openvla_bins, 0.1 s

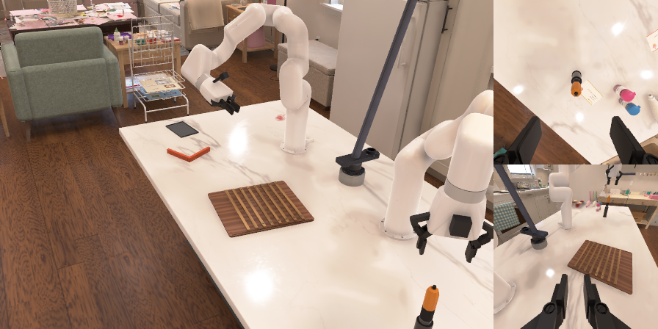R -57 -222 1868, 68 64 -36, -68 35 -65, 22. L 425 184 1028, -3 85 52, 98 14 -17, 89. Camera 1740, 2 -87 -49

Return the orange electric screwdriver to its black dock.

done
